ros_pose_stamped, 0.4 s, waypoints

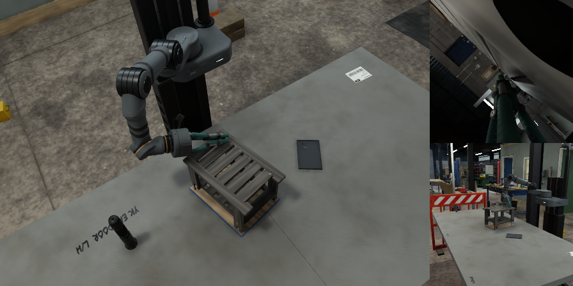R 486 -85 228, 26 93 -26, -7 -25 -97, 9. Base. Camera 1176 -459 1242, -54 26 -80, 53 84 -8
pose: {position: {x: 0.4863, y: -0.0851, z: 0.2283}, orientation: {x: -0.786, y: 0.106, z: -0.083, w: 0.604}}
gripper: {position: 0.0093}
base: {forward: 0.0000, left: 0.0000, turn_left: 0.000}

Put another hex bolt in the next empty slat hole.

pose: {position: {x: 0.4864, y: -0.0855, z: 0.2229}, orientation: {x: -0.786, y: 0.106, z: -0.083, w: 0.604}}
gripper: {position: 0.0075}
